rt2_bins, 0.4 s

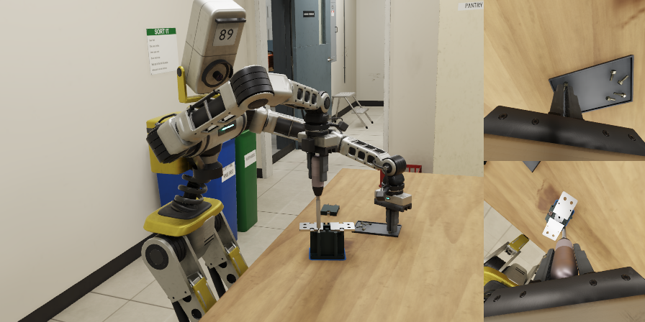R 377 23 256, 0 0 -100, 87 -49 0, 35. L 545 275 20, 0 0 -100, -87 49 0, 6. Base. Camera 789 -1313 667, -42 87 -25, 90 42 -6

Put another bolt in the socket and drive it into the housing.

0 128 128 128 128 128 128 205 126 125 128 128 128 128 237 128 128 128
